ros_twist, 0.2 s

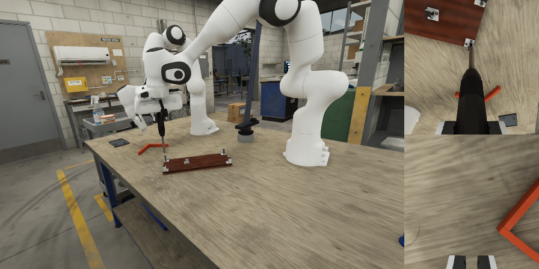R 444 -445 854, -27 7 -96, 23 97 1, 11. L 512 -90 995, -9 -27 -96, 94 -33 1, 28. Camera 923 667 1168, -62 -72 -30, -74 67 -7

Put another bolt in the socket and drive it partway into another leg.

right_twist: {linear: {x: 0.139, y: -0.191, z: -0.043}, angular: {x: -0.04, y: -0.32, z: 0.87}}
right_gripper: {position: 0.011}
left_twist: {linear: {x: 0.000, y: -0.001, z: 0.000}, angular: {x: 0.00, y: 0.00, z: 0.00}}
left_gripper: {position: 0.000}
